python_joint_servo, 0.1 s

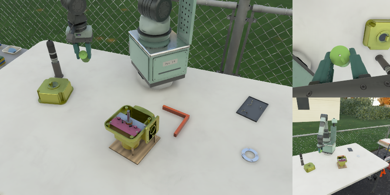R joints -18 18 -7 125 -1 39 123, 361 36 256, -2 -5 -100, 93 -36 0, 35. Camera 514 995 810, -32 -69 -65, -91 42 0
arm.servo_j([-0.317, 0.319, -0.124, 2.180, -0.013, 0.675, 2.146])
arm.gripper.move(0.035)

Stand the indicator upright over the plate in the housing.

arm.servo_j([-0.376, 0.343, -0.083, 2.139, 0.067, 0.647, 2.225])
arm.gripper.move(0.001)
